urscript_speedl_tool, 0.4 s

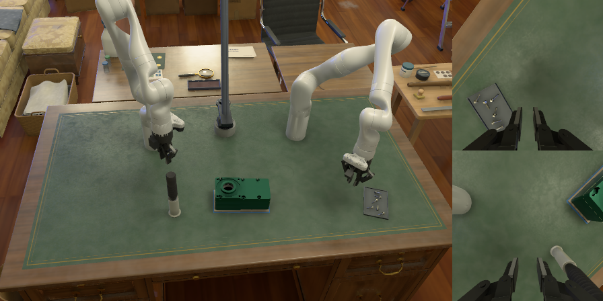R -204 1157 1110, 0 100 0, 72 0 -70, 29. L 527 1224 1066, 0 100 0, -76 0 65, 17. Camera 1349, 2 71 70, 100 -2 0

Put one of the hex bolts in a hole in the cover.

speedl(in_tool([0.000, 0.000, 0.000, 0.00, 0.00, 0.00]), a=5) # right
rq_move(168) # right
speedl(in_tool([-0.159, -0.162, 0.014, 0.00, 0.00, 0.33]), a=5) # left
rq_move(225) # left
